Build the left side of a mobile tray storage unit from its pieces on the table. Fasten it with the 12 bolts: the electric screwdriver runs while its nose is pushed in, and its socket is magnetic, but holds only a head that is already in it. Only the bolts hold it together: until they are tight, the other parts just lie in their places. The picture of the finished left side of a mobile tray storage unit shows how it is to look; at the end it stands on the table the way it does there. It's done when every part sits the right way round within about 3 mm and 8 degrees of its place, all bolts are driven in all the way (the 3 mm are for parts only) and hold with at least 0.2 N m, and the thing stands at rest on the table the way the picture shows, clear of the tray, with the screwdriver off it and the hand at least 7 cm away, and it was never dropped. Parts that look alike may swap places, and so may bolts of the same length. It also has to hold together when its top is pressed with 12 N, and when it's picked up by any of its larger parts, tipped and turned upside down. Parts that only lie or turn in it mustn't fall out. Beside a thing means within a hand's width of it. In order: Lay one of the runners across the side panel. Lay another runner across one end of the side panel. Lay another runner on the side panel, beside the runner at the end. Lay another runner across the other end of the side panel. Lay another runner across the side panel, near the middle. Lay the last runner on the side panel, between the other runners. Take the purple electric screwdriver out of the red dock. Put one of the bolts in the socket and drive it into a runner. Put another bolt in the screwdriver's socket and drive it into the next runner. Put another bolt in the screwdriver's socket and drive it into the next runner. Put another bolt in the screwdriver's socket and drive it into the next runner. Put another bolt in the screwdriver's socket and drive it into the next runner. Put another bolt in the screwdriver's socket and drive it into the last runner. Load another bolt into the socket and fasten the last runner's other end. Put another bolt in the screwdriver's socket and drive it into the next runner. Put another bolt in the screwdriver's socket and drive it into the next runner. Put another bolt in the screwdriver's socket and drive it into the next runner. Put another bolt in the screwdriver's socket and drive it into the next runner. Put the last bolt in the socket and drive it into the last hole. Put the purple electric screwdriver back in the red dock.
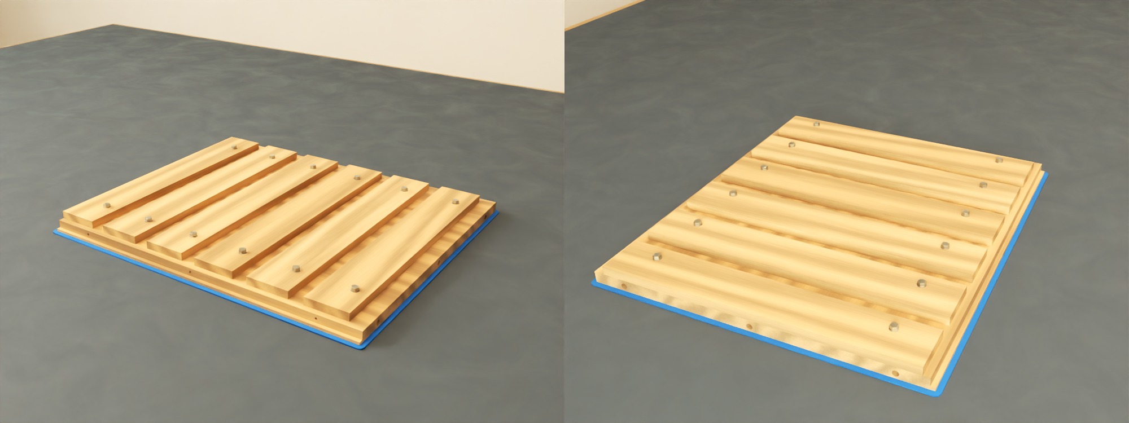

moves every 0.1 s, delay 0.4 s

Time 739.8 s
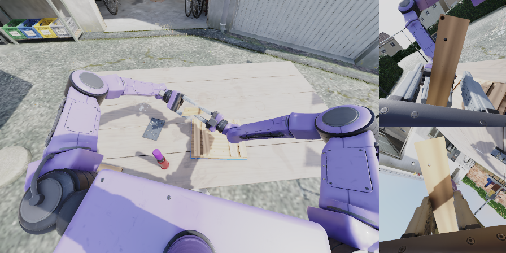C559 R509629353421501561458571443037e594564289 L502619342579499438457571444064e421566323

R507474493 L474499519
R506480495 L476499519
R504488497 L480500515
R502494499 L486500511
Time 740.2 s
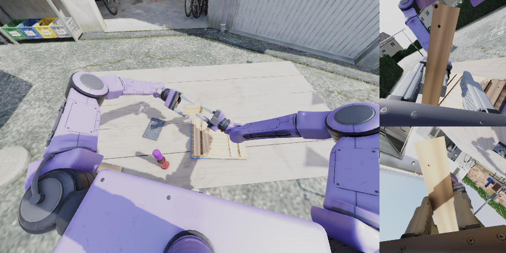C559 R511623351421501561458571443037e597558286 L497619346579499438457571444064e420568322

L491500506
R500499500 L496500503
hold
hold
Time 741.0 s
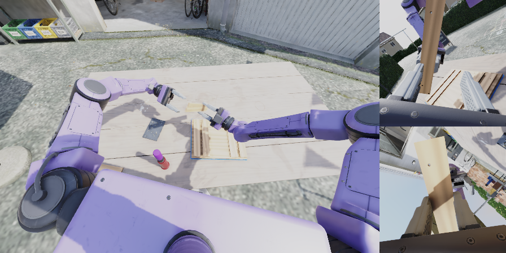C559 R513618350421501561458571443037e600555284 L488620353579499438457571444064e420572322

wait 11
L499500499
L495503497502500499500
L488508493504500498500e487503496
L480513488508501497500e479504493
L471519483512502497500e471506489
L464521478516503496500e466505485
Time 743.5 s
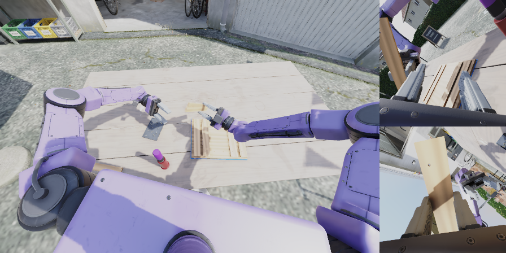C560 R513618350421501561458571443037e600554284 L466633338575514435464591478058e395574309

L433524471551523498500
L432520477551526501500
L431515483549528505500
L431509489547530509500e480487432
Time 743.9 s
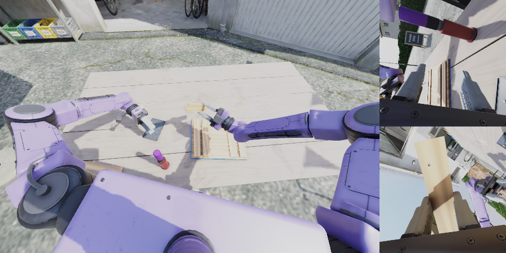C559 R513618350420501561458571443037e600555284 L445644326567539437472592528058e379574292

L432502493543531513500e486485435
Re501501499 L435496497539531516500e492482440
L439490499534530518500
L444486500528528519500e500483451
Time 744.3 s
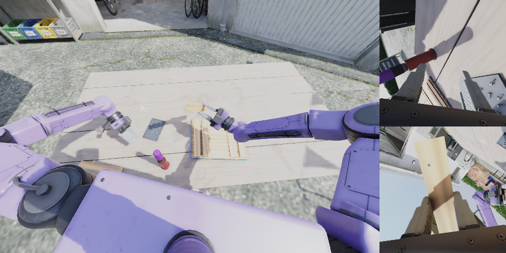C559 R513618350420501561458571443037e600555284 L423650318550573453488559580058e369570269

L452482501523525518500
L461483501518521517500e504485467
L471486501513516514500
L480489501508511510500
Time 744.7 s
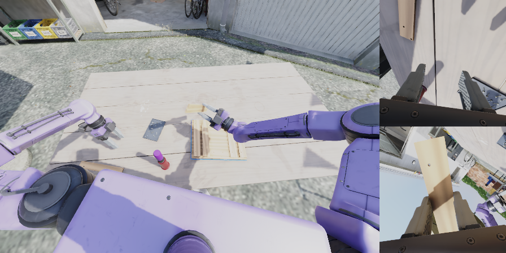C559 R513618350420501561458571443037e600555284 L401648317523595479513519597058e367564250

L489493501504506506500
L495497500502503503500
hold
hold
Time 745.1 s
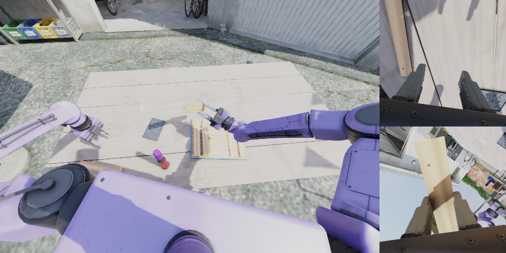C559 R513618350420501561458571444037e600555284 L389642318502600496534503594058e368560240

hold
hold
hold
hold
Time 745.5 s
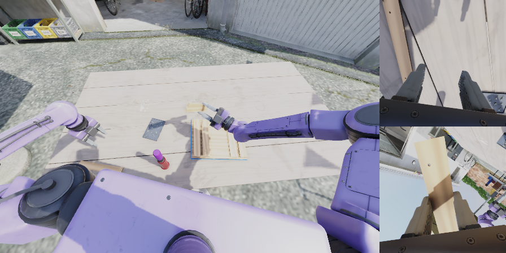C559 R513618350421501561458571443037e600555284 L387641318498600499538502592058e369560239

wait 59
R501500500500501500500
R501500500500502499500
R502501500498505498500
R503502501497508495500
R505503502494512494500
R507504502492515492500
R508505502490518491500
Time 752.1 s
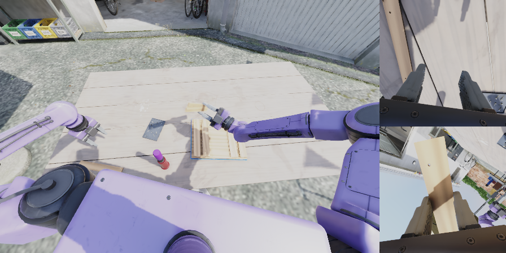C559 R513618350421502562458571444037e601555283 L387641318498600499538502593058e369560239

R509506502489520490500
R510506502488520491500
R510506502487520492500
R511506501487521492500
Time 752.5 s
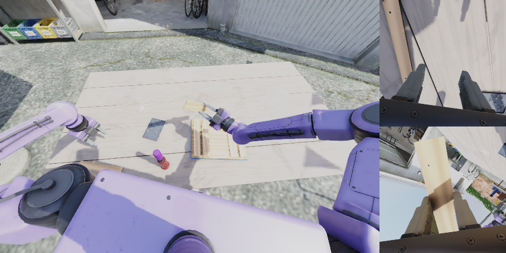C559 R515619351431511571455570445037e600550283 L387641318498600499538502593058e369560239

R511506500487521493500
R511506499486521493500
R510506499486521495500
R510505499485521496500
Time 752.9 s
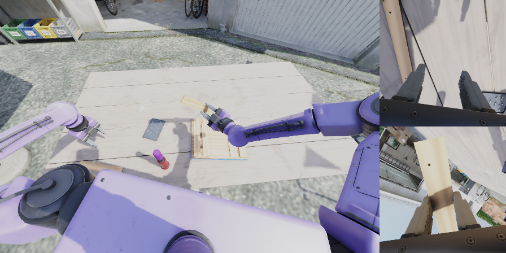C559 R518621351450528582449568446037e593541284 L387641318498600499538502593058e369560239

R510505499485521497500
R510505499485520497500e478486498
R510505498485520498500
R510505498485520499500
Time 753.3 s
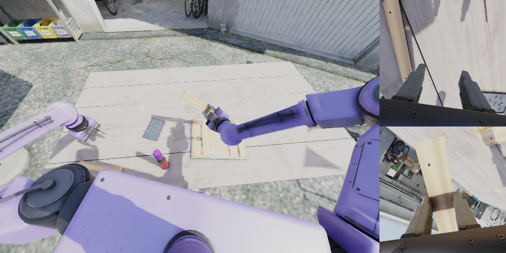C559 R522623351473544586442563449037e582533285 L387641318498600499538502593058e369560239

R510505497485521500500
R509505496485521501500
R509505496485521502500
R508505496485520503500e497503503
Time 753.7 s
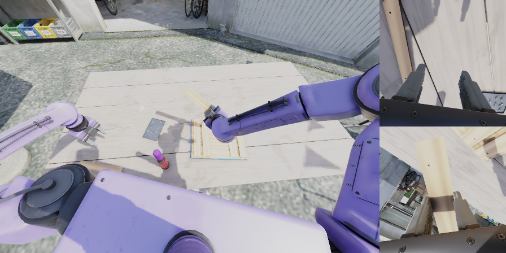C559 R525625350494559580432557453037e576528284 L387641318498600499538502593058e369560239

R509505496486520504500
R508505495486520504500
R508504495486520505500
R507504495486520506500
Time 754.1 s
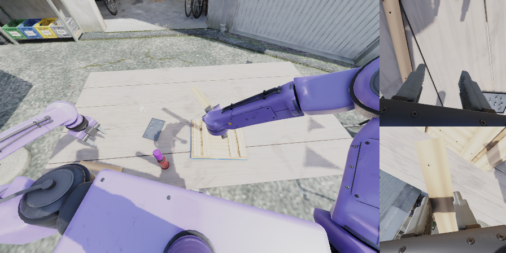C559 R529627349512572568421549462037e572527284 L387641318498600499538502593058e369560239

R506504496487520507500
R506504496487520507500
R506504496488520508500
R506504496488520509500
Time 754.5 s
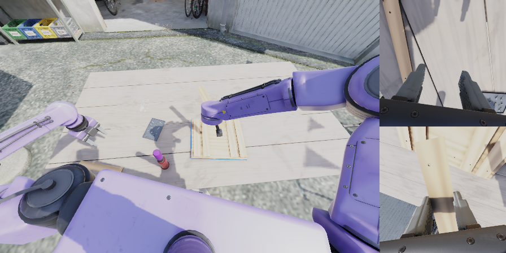C559 R531629347522583551412539474037e573530285 L387641318498600499538502593058e369560239

R505504496489520510500
R505504496490520510500
R504504496491521510500
R504504496492521510500
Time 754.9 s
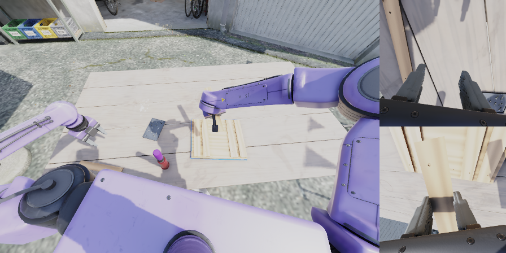C559 R533630346524591533405528491037e575534287 L387641318498600499538502593058e369560239

R504504496494522509500
R505505497495522508500
R504505497497523506500
R504506498498523505500
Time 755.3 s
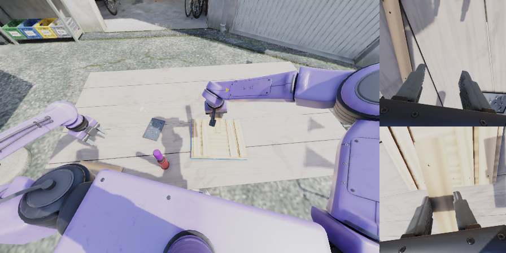C559 R535632344519597517402517511037e579538288 L387641318498600499538502593058e369560239

R504506498499524503500
R504507499499524502500
R504507498500525502500
R504507498500525502500
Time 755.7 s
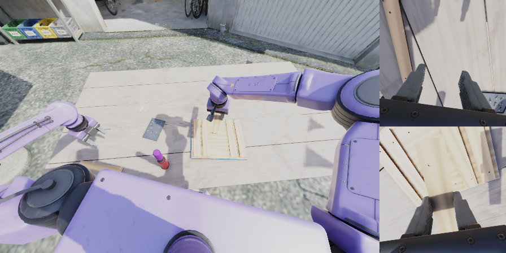C559 R536633343513599507407510536037e582541289 L387641318498600499538502593058e369560239

R505507498500525502500
R505506499500524501500
R504507499500524501500
R504507499500525501500
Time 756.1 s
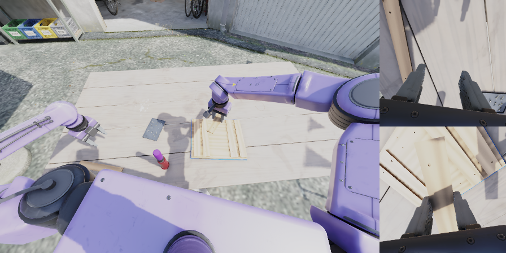C559 R537636342512599503421508560037e583544289 L387641318498600499538502593058e369560239

R504507499500525501500
R504507499501525501500
R504507499501525501500
R504508499501525501500
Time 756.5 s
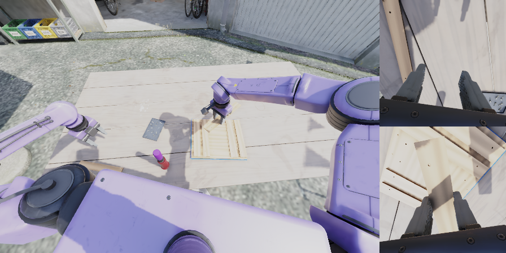C559 R538638342510599499441507580037e583546290 L387641318498600499538502593058e369560239

R504507499501525501500
R504507499501525501500
R504506499501525501500
R504507499501525501500
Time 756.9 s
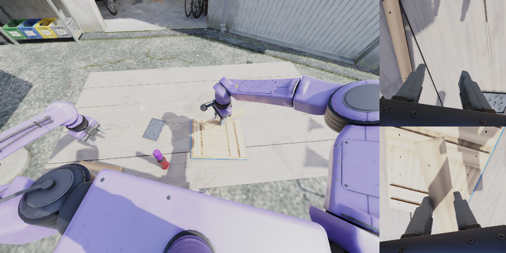C559 R539641341509600497467506594037e585548290 L387641318498600499538502593058e369560239

R504507499501524501500
R504507499501524501500
R504507499501524501500
R504507499501525501500
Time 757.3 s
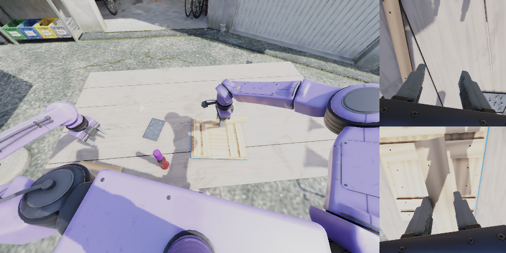C559 R540643341507600496495504600037e587550290 L387641318498600499538502593058e369560239

R504507499501525501500
R504507500502525501500
R504507500502525500500
R504507500502525500500
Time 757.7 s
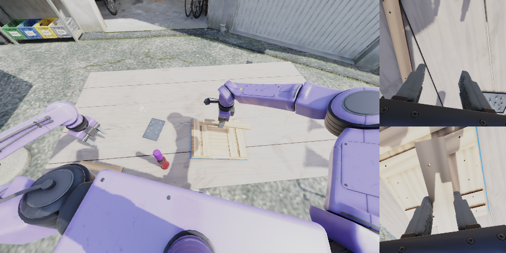C559 R541645341504600495523503597037e589552289 L387641318498600499538502593058e369560239

R504507500501525500500
R505507500501525500500
R505506499501525500500
R505506499502524500500e503500498
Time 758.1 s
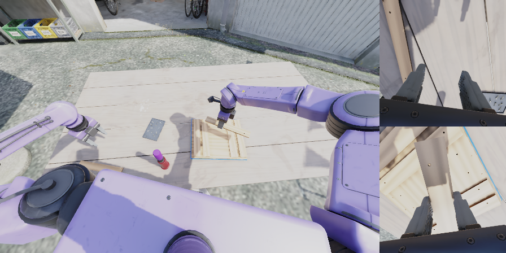C559 R542648341502600496551502586037e591553289 L387641318498600499538502593058e369560239

R504506499502524500500 Le500497501
R504507500501524500500
R504507500501525500500
R505508500501525500500
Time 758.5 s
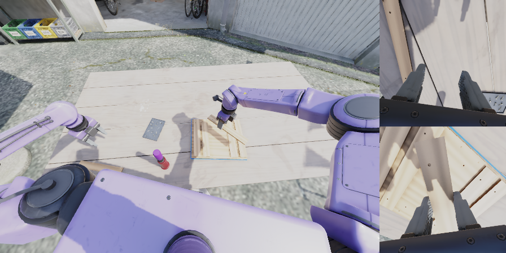C559 R544650341501600497574501568037e592555288 L387641318498600499538502593058e369560239

R505507500502525499500
R505507500501525499500
R504507500501524499500
R504509500501523499500
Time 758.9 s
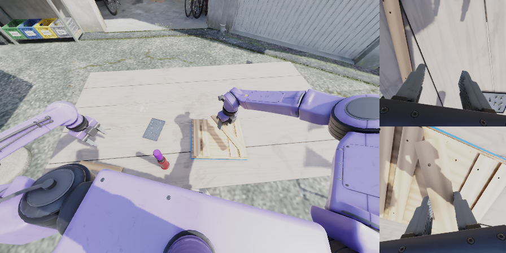C559 R545653341501600498590500544037e593555288 L387641318498600499538502593058e369560239

R504512500501519499500
R503516499501515500500
R502520500501510500500
R501522500
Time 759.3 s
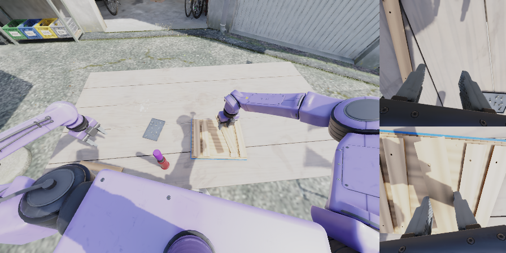C559 R547655342501600499599499517037e594556288 L387641318498600499538502593058e369560239

R500523500500502500500
R500519500
R500512500
hold
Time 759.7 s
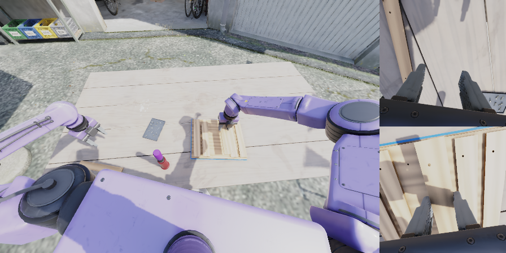C559 R547661342502600500600498500037e593560289 L387641318498600499538502593058e369560239

hold
hold
hold
hold
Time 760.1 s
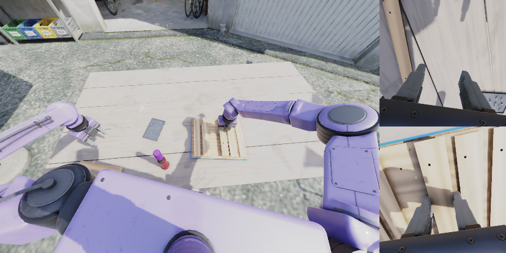C559 R547667342502600500600498499037e592563289 L387641317498600499538502593058e369560239

hold
hold
hold
hold
R500502500500501500500
R501504500
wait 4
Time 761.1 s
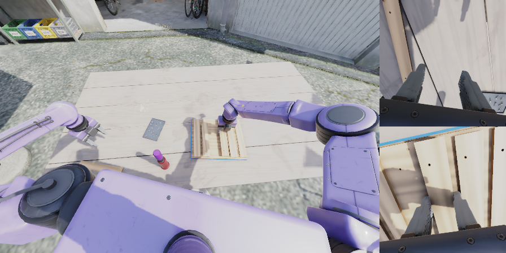C559 R548667342502600500600498498037e592564290 L387641318498600499538502593058e369560239

hold
hold
R500500500
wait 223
R500501500
R500503499500500499500
R500505499
R500506499
R500506500
R500505500
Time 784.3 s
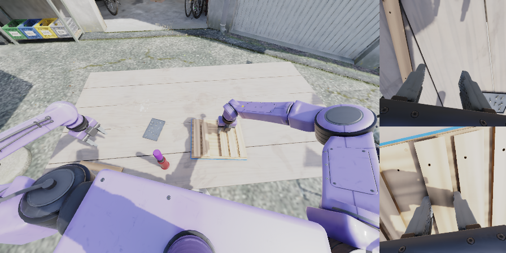C559 R548668342502600500600498498037e592564290 L387641318498600499538502593058e369560239

R500504500
hold
R500502500
hold
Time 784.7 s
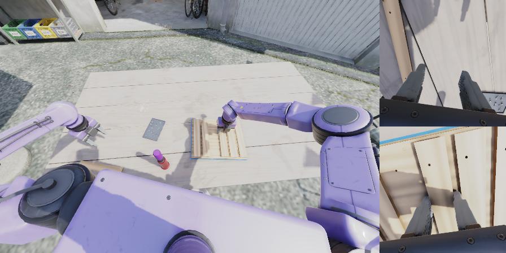C559 R548670342503600500600497498037e591565290 L387641318498600499538502593058e369560239

hold
hold
hold
hold
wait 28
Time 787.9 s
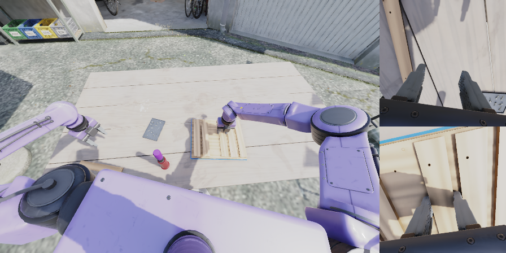C559 R548671342502600500600498498037e591566290 L387641318498600499538502593058e369560239

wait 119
R500502500500500499514
R500502500500500499504
hold
hold
hold
R502501500
R502500500
R502498500
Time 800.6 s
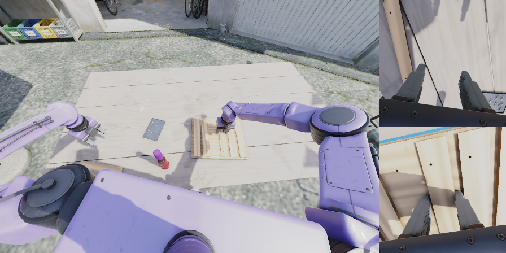C559 R547671342503600500600497498042e592566290 L387641318498600499538502593058e369560239

R502495500
R501489500500500500500
R500482499
R500470500
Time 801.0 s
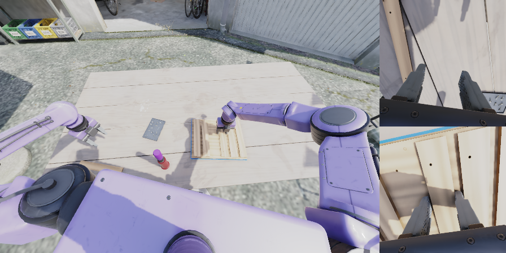C559 R547671342503600500600497498041e591566290 L387641318498600499538502593058e369560239

R499458500
R500450500
R500449499
R500458500
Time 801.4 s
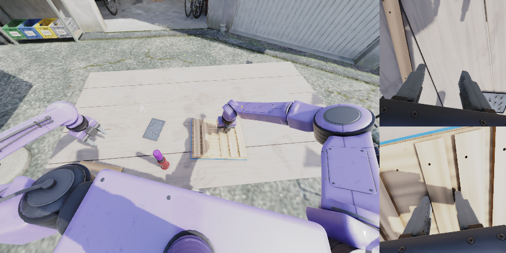C559 R548667342503600500600497498041e593562289 L387641318498600499538502593058e369560239

R500469500
R500483500
hold
hold
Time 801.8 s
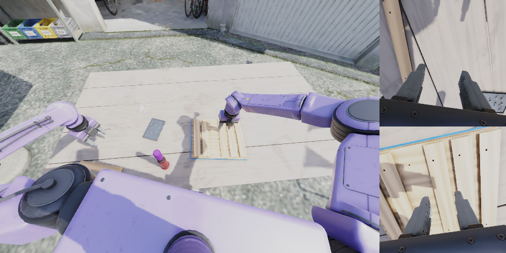C559 R548651342503600501600497498041e595552286 L387641318498600499538502593058e369560239

hold
hold
hold
hold
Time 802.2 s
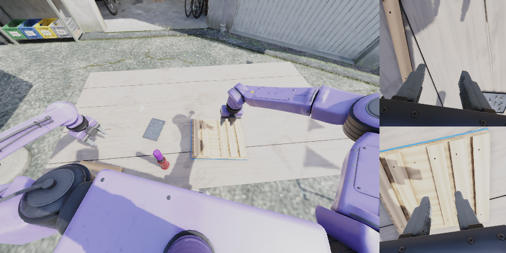C559 R548645342503600500600497498041e596550285 L387641318498600499538502593058e369560239

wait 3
R499500500 L500500499 B500500504
R494500502500499500500 L496500495500499500500 B500500517
R484500507500496500500 L487500485500496500500 B500500536
R470499511500493500500 L477500473500493500500 B500500554
R463499513500492500500 L472501466500491499500 B500500563
R466499511500493500500 L476501469500493499500 B500500561
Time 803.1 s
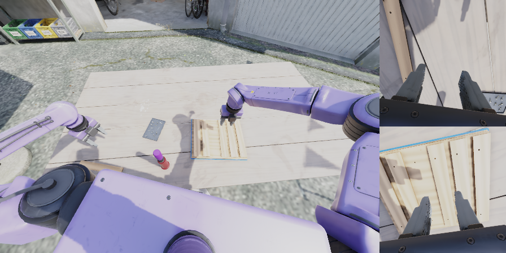C559 R547645342503600500600497498041e595550285 L387641317498600499538502593058e368560239

R482500506 L487500483 B500500550
R503500500501500500500 L503499502500501500500 B500500532
R523500493501505500500 L517498520500505501500
R535500489500508500500 L526499531500507501500
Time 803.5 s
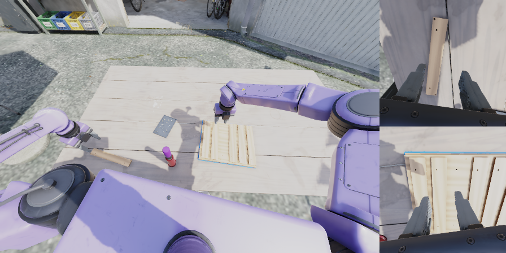C559 R537645345503600500600497506041e588552290 L379641308498600499530502595058e372558229

R535500488500508501500 L526499531499507501500
R526500490 L519500523500506500500
R514500493500503500500 L510500512
L504500505
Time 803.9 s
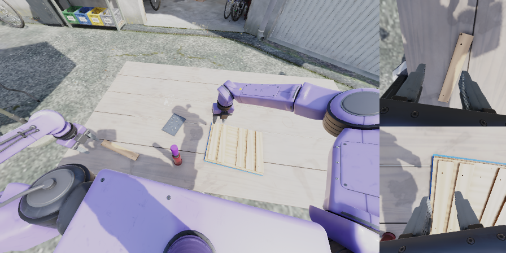C559 R541645344503600501600497503041e591551289 L382641311498600499533502594058e371558232

hold
L501500501500500500500
hold
hold
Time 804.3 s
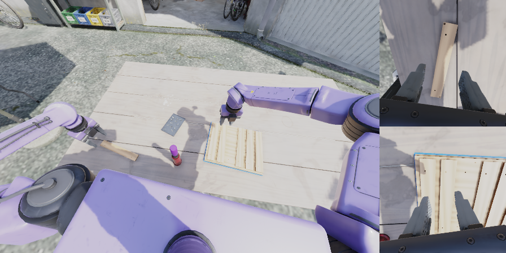C559 R547645342503600500600497498041e596550285 L387641317498600499538502593058e369560239

R500500500
hold
hold
hold
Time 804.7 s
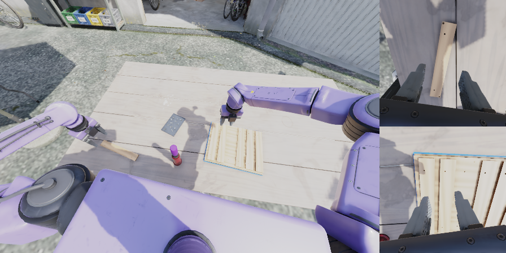C559 R547645342503600500600497498041e596550285 L387641318498600499538502593058e369560239

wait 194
L500501500
L500504500
L500509500
L501517500
L501526500
L502536501
L501543501
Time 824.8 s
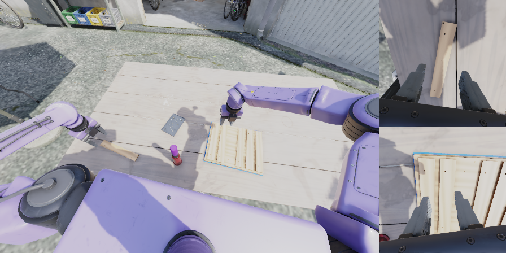C559 R547645342503600500600497498041e596550285 L387642318498600499538502593058e369560240

L502548501
L501547500
L502541499
L501532499
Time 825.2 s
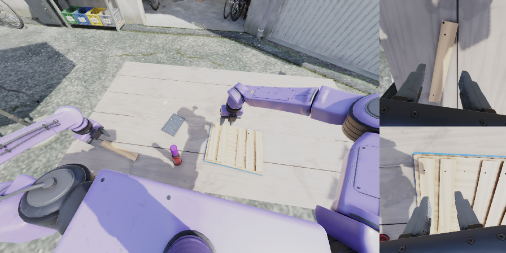C559 R547645342503600500600497498041e596550285 L387651318498600499538502593058e368562244

L501524499
L500518499500500499500
L500512499
L500507500
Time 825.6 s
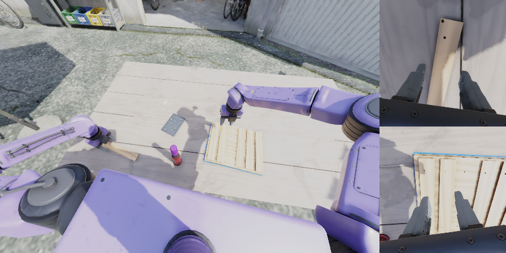C559 R547645342503600500600497498041e596550285 L388666318498600498538502593058e367565251

hold
hold
hold
L501501500500500500460
